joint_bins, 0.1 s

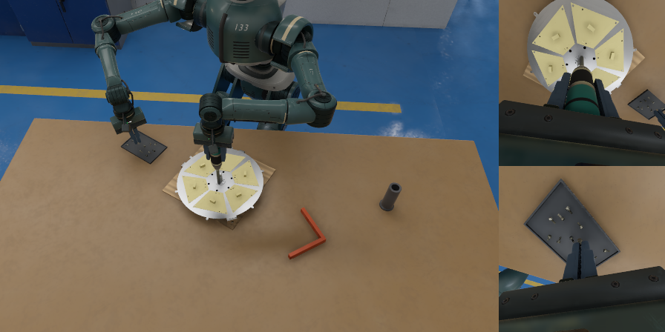R joints 79 41 -93 94 -95 75 -8, 481 -166 42, 0 12 -99, 88 -48 -5, 2. L joints 94 45 -87 99 -86 96 80, 471 203 192, 0 0 -100, 42 -91 0, 36. Torso joints 336. Base. Camera 1065 728 1173, -50 -34 -80, -56 83 0

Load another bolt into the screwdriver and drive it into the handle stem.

120 134 135 132 139 116 112 0 128 128 128 128 128 128 128 52 128 128 128 128
